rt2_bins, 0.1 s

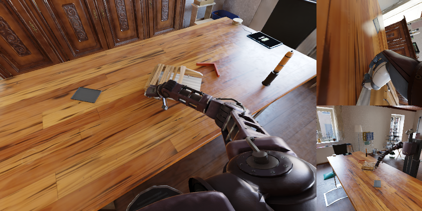R 591 -211 24, 34 -25 -91, 64 76 3, 10, tips 14 22 90, 15 54 90, 6 37 62, -9 33 55, -18 33 50. Base. Head -24 53. Camera 119 -33 621, 55 -24 -80, -41 -91 0

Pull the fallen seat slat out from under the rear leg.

0 128 128 128 128 128 128 238 127 121 132 126 137 132 128 128 131 128 129 129 128 128 130 128 128 128 128 128
